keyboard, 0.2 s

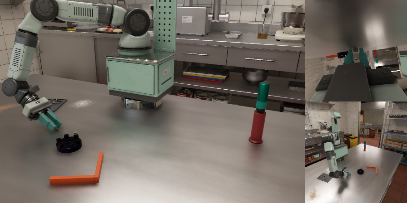R -372 459 928, 75 57 -35, 43 0 90, 22. Camera 480, 0 36 93, 100 0 0

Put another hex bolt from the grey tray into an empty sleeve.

> f2
